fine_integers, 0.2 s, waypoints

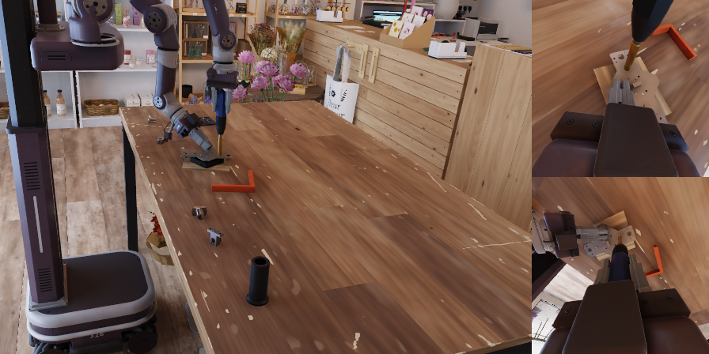R 442 -168 959, 0 1 -100, 87 -50 0, 33. L 411 -120 812, 55 -61 -57, -74 -67 0, 4. Base. Camera -36 -1694 1426, 36 84 -40, 93 -36 7
44165,-16824,95876,-27158,-15683,-8,3267,41081,-12030,81186,22783,-10163,11848,364,0,0,0

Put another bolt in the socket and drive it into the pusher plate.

44139,-16896,95396,-27257,-15664,-46,2249,41060,-11967,80906,22851,-10195,11761,682,2,28,0
